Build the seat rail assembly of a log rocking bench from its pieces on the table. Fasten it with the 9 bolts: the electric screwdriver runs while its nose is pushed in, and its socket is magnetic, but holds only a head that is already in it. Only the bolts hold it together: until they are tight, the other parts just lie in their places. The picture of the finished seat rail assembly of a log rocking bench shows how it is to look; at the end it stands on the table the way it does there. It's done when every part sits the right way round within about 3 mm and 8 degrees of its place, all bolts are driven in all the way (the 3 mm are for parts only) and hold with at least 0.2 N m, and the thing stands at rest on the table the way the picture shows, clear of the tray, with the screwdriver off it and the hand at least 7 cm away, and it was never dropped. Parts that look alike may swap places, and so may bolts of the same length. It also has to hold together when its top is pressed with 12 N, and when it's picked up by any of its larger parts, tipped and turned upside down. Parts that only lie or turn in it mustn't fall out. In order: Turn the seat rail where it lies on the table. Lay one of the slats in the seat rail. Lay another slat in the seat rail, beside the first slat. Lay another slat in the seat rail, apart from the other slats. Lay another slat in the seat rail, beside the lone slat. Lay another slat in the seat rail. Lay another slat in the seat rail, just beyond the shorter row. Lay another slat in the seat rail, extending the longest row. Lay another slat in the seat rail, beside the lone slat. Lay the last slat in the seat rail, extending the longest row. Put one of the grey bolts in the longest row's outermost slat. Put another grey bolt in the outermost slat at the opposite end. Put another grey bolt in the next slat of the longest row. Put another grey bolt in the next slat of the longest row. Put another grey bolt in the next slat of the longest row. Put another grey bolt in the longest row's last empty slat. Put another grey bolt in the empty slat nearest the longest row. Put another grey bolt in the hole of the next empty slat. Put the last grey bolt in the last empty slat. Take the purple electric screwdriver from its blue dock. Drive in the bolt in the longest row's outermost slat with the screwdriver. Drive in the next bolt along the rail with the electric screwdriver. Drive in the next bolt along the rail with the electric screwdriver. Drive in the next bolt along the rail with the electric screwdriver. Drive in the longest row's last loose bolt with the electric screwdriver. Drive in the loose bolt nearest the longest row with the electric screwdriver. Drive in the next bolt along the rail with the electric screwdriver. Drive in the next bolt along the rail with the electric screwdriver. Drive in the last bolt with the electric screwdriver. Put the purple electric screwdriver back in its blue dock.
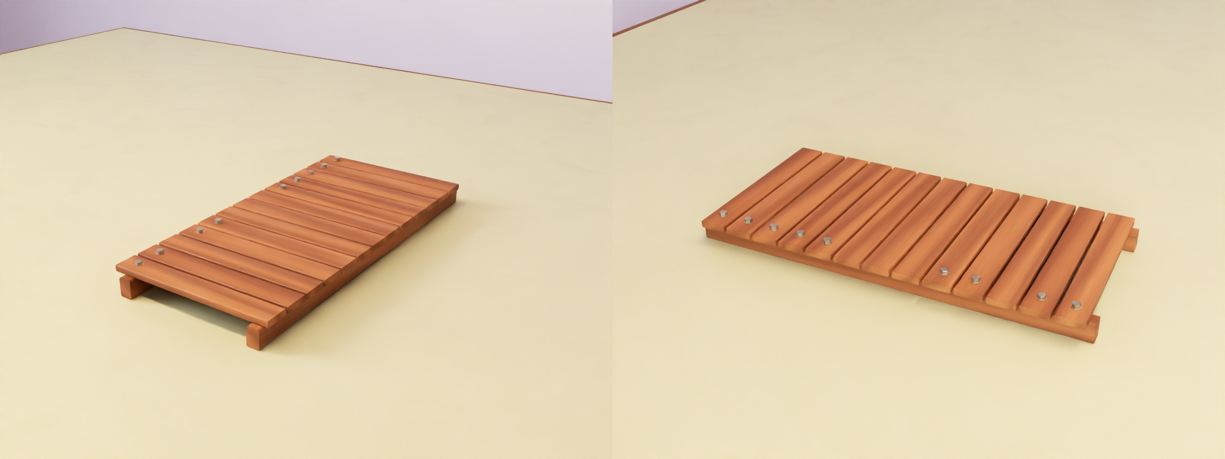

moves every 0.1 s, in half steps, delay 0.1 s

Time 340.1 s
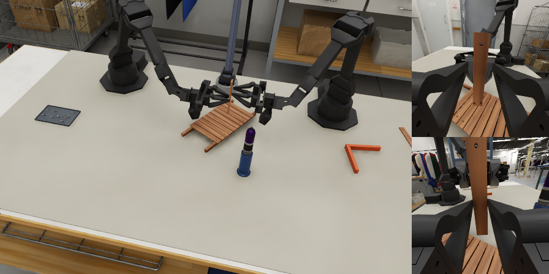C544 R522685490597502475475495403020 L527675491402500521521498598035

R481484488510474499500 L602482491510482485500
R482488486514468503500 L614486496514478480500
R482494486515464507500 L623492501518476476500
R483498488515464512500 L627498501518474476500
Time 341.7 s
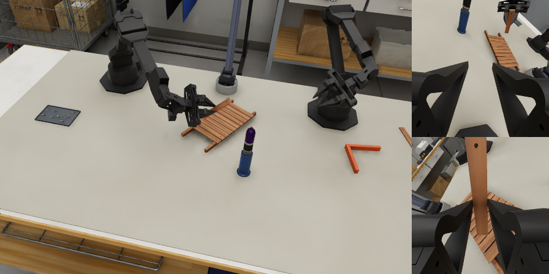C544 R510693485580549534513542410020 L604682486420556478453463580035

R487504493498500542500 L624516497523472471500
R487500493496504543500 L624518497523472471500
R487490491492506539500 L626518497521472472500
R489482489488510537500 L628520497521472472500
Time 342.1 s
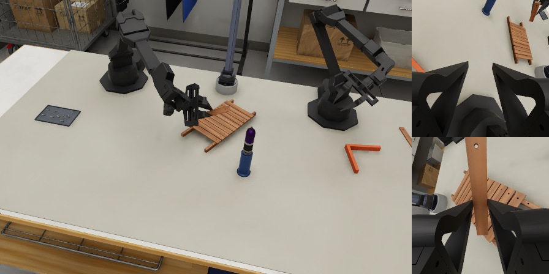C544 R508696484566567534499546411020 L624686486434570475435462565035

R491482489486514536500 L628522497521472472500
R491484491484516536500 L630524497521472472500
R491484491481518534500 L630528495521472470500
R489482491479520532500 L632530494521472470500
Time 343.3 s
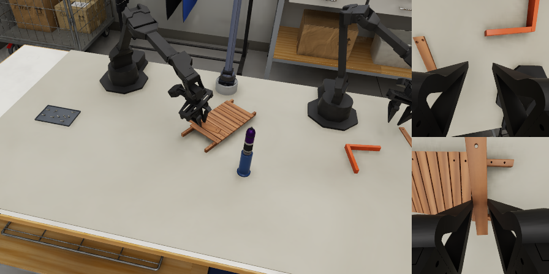C544 R500707482522598503446515417020 L680702486479597488403481516035

R498514496481514510500 L626540491517478470500
R500518496486508505500 L608540493513482474500
R502514496 L584538495510486479500
R504508496 L560536498507492485500
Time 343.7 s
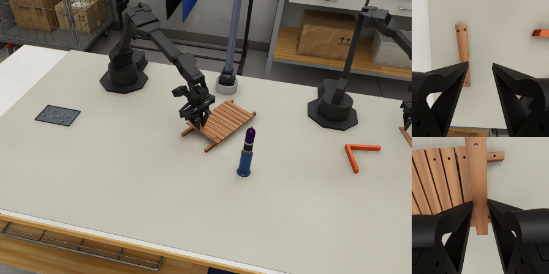C544 R499712481513599492437502423020 L700711485495600498400495500035

R504504498 L534530500
L518522500501498494500
hold
hold
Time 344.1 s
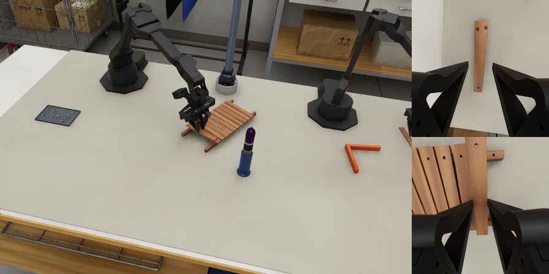C544 R499714481513599491437501423020 L705716485499600500400499498035

hold
hold
hold
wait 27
L502500500
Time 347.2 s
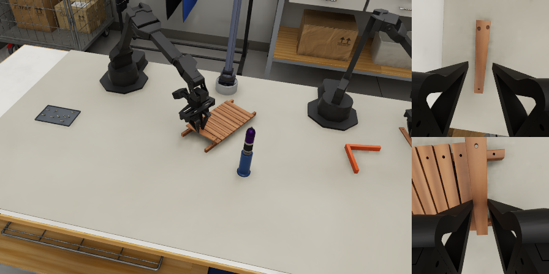C544 R499714481512599491437501423020 L705717485499600500400499498035

R504494498 L502502500
R504498498500500498500 L502508498
R504502498 L502518498
R502506496 L500524496
R502508496500500498500 L500530496
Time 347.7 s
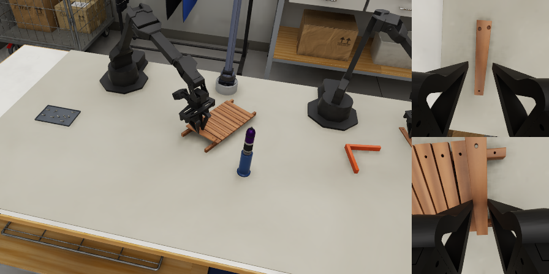C544 R499716481512599492437501423020 L705719485499600500400499497035

R502508496 L498530496
R502506496 L498526496
L500518496
L500510498
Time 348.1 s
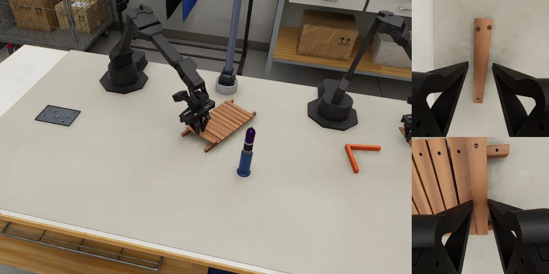C544 R499718481512599492437502423020 L705724484499600500400499497035

R500496496
hold
L500500498500500500464
hold
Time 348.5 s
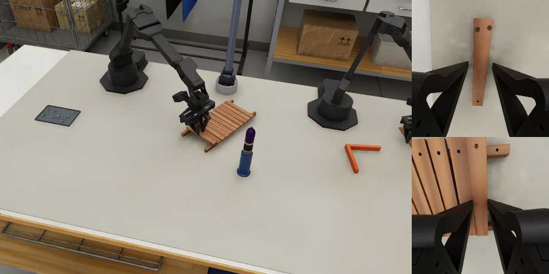C544 R499718481512599492437502423020 L705724484499600500400499497035

hold
hold
hold
hold
hold
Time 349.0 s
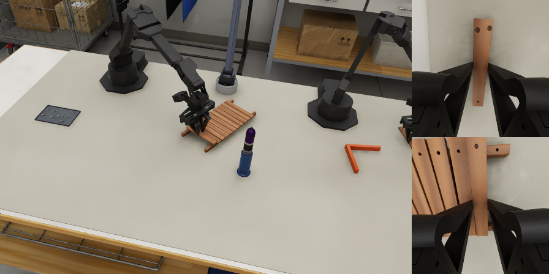C544 R499718481512599492437502423020 L704724484499600501400499498019

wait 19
R501490494
R501482492496500496500
R503472490493500495500
R503470488493500493500
hold
R503468488493500493500
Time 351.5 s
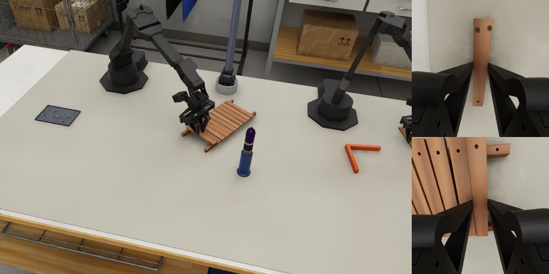C544 R499718481513599492437502422020 L704724484499600501400499498019

hold
hold
hold
hold
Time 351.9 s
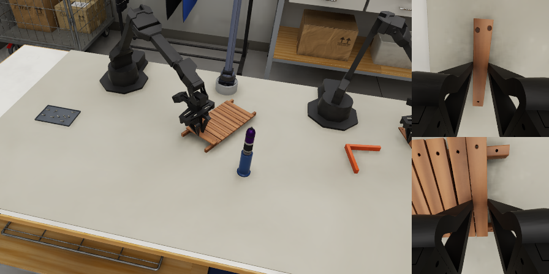C544 R499718481513599491437502422020 L704724484499600501400499498019

hold
hold
hold
hold
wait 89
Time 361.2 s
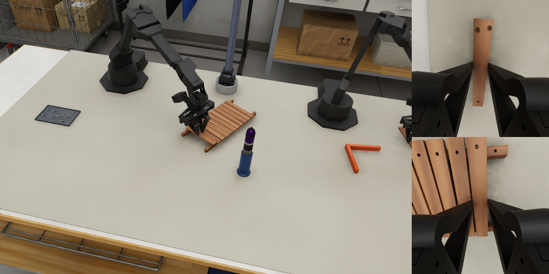C544 R499718481513599491437502422020 L704724484499600501400499498019

hold
R505466491493500495515
R505466491493500495505
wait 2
R505466491493500495509
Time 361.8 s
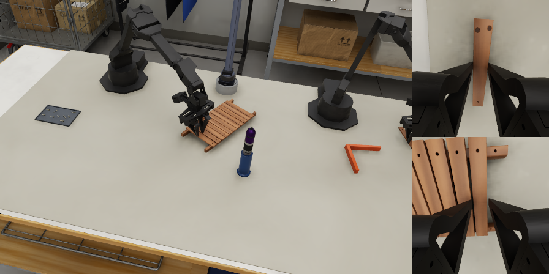C544 R499718481513599491437502422025 L704724484499600501400499498019

R509458491493500493500 L508488497498500496500
R511444491 L510474495497500494500
R513432491495496490500 L507458493495502494500
R513418493499492488500 L503442492
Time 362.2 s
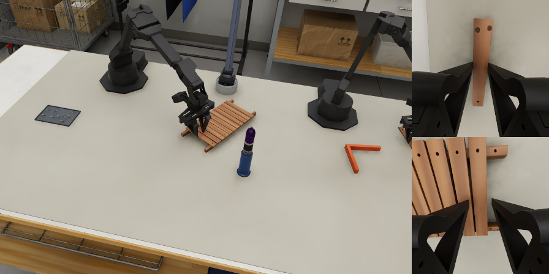C544 R499717481513599492437502422034 L704723485498600501400498498019

R514414495502486482500 L489434487492506499500
R514416497506482477500 L468432483490508505500
R514422501509478473500 L439432478485514512500
R515426505511474469500 L415434473482520516500
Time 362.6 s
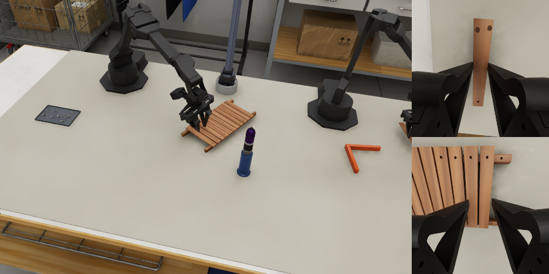C544 R500711482521598500446511416034 L699715483495600498400495502019

R515432510510472465500 L395442473478524520500
R514434515510472461500 L384448472476524523500
R514436517510474459500 L381450474476524525500
R512440519510476459500 L379450476476524525500
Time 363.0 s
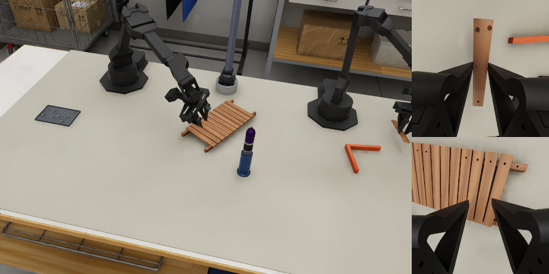C544 R502706485536592513465527410034 L682707479481598488403483517019

R512440519508478457500 L375452479477526527500
R514438519505478455500 L371454481477526527500
R516438516501482454500 L372454483477528527500
R518438514499484452500 L374452485475528527500
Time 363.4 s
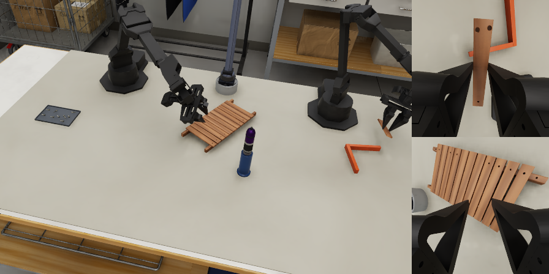C544 R504703488553581525485538409034 L662701476465592481410472533019

R518440514497488450500 L374450487475528527500
R518440514493490448500 L372452491475528527500
R515440512491494449500 L369456494475528527500
R516438514489498449500 L371460497475528529500
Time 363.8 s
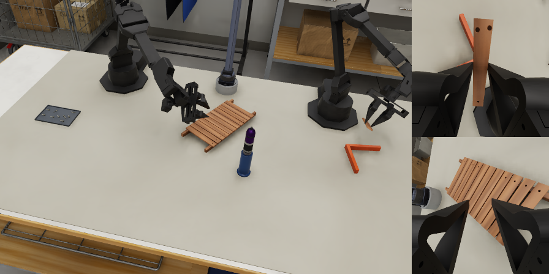C544 R506699491569566530503539408034 L642694474449582476421466551019

R516438514487504449500 L373462499475528529500
R516440516483508450500 L376462503475528529500
R516444520481512452500 L374462509475528529500
R516446522479516454500 L373460515475530529500
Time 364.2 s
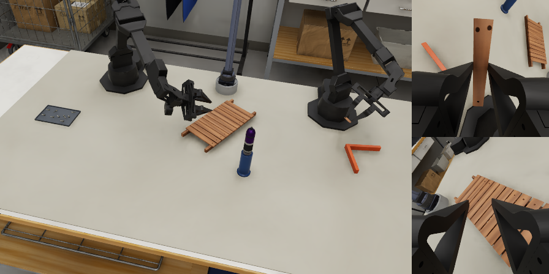C544 R508695495584548525511530405034 L622689475433570476436462567019

R516448522477520456500 L373462519473530531500
R521448526474522461500 L374466521473530531500
R521448528472526465500 L376470521475528531500
R521448528473530469500 L378474523477528533500
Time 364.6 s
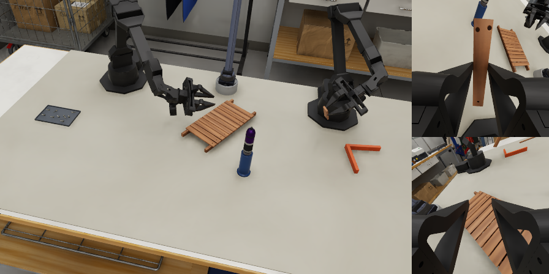C544 R511692499594531511506516401034 L602684478419555481456464582019

R517450526473534473500 L378476525477526533500
R514454523474536479500 L376478527477526533500
R516458518474536485500 L377480531479526532500
R522464516479534488500 L379482537481526532500
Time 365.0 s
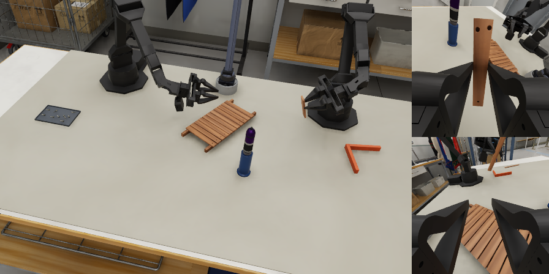C544 R514688503597521490490500401034 L582680483408538489477470593019

R527474509485526493500 L381482538483526532500
R534484502492520497500 L381482536483524532500
R534486496 L381484536483524530500
R531484493 L381480534481524530500
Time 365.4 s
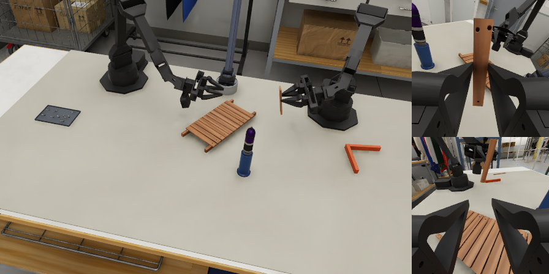C544 R518688504595519477478494403034 L563679490402522502497479598019

R525484491 L381480534481524530500
L383480536481524532500
R510486495498502496500 L381480538483522530500
L381480538485520528500
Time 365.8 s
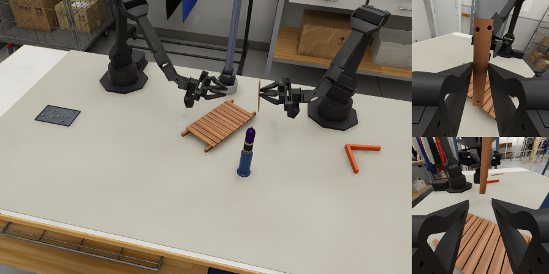C544 R521688504595519476476494403034 L545678497401508514514491599019

L391484535486514524500
L407486532490510519500
L428488522
L449486511
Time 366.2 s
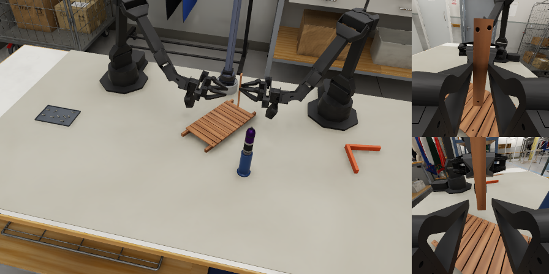C544 R521688503595519475476494403034 L529678503402501521521499598019

L468486503499500506500
L482486498
hold
hold
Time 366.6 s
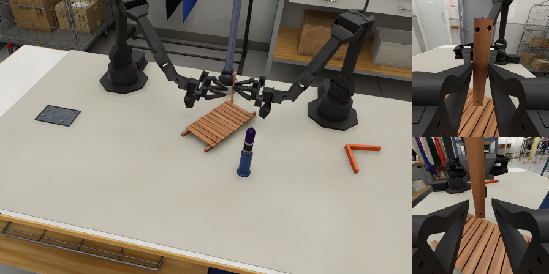C544 R521688503595519475476494403034 L526678504402500522522499598019

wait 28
R508486497
R512486497
R518486496
R524486496
R528484495498502496500
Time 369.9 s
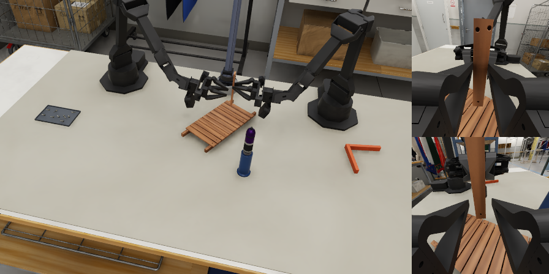C544 R522688503595519475476494403034 L526678504402500522522499598019

R530484495
R526484495
R522484496498502496466
hold
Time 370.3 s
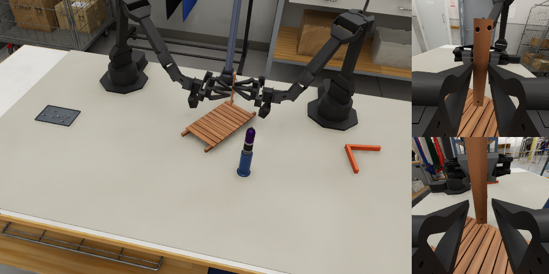C544 R525688503595519475475494403034 L526678504402500522522499598019

hold
hold
L494486499498500504500
hold
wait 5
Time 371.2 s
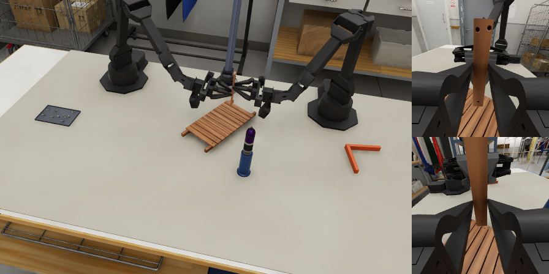C544 R526688502595519474474494404019 L526678504402500521521499598019

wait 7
L498484500
L504478502499500506516
hold
hold
R508484499 L504478502
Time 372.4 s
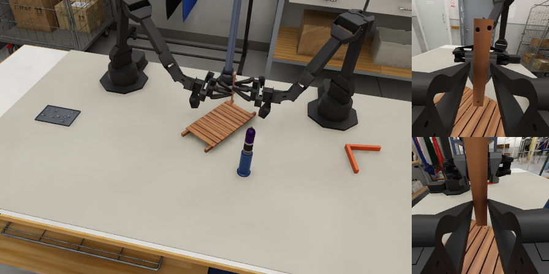C544 R526688503595519474475494403019 L526678504402500521521499598035

L506478501
R502476502496498496500 L514478497
R496468504493498495500 L525478491498500504500
R494462505489494495500 L548482481502496500500
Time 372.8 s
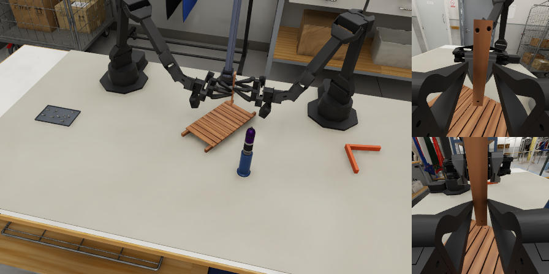C544 R526688503595519474475494403019 L528678503402500522522499598035

R496458502484488498500 L569484471505490493500
R502466502476482502500 L587484463509484489500
R508482501473476507500 L598488460512480483500
R514486503469472509500 L606490457516476480500
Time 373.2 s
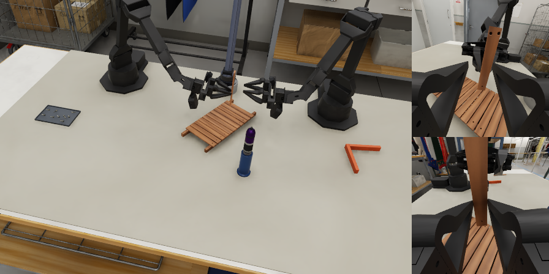C544 R525688504596521481484485403019 L540678498401505515514492599035

R517494504467470511500 L610492456518474476500
R517494504467468513500 L612494452518474476500
R517490506465468514500 L613498448517474474500
R517490506465468514500 L611502446515474474500
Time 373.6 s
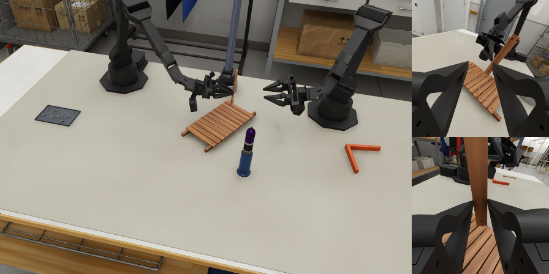C544 R528689506596527493503468405019 L557677490402518502498477597035

R519490506465468514500 L607506447515474472500
R519490508465466514500 L605506447515474472500
R519490510465466514500 L603504447515474470500
R519492510465466514500 L605502447515474470500
